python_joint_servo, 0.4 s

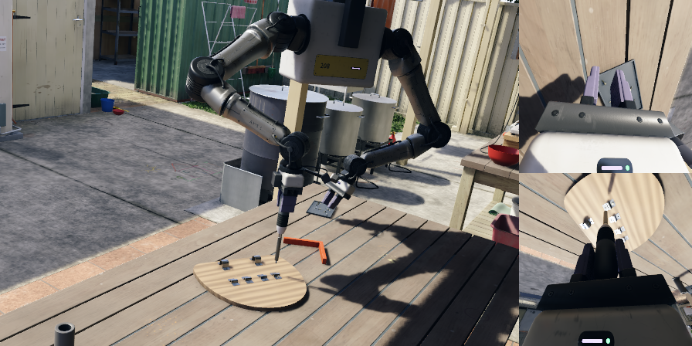R joints 53 57 -84 100 65 -70 -32, 452 -331 230, 0 0 -100, 98 -20 0, 31. L joints 15 38 -108 109 -2 -41 -142, 47 75 61, -3 -46 -89, -92 -33 20, 22. Torso joints 571. Base. Camera 1803 -1072 801, -86 41 -30, 39 91 13
right.servo_j([0.917, 0.987, -1.459, 1.742, 1.130, -1.214, -0.557])
right.gripper.move(0.031)
left.servo_j([0.261, 0.660, -1.877, 1.894, -0.041, -0.720, -2.473])
left.gripper.move(0.022)
torso.move(0.571)
base.move(0.000, 0.000, 0.000)

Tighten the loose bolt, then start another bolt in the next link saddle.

right.servo_j([0.920, 0.989, -1.457, 1.747, 1.132, -1.218, -0.554])
right.gripper.move(0.000)
left.servo_j([0.155, 0.636, -1.920, 1.834, -0.340, -0.766, -2.548])
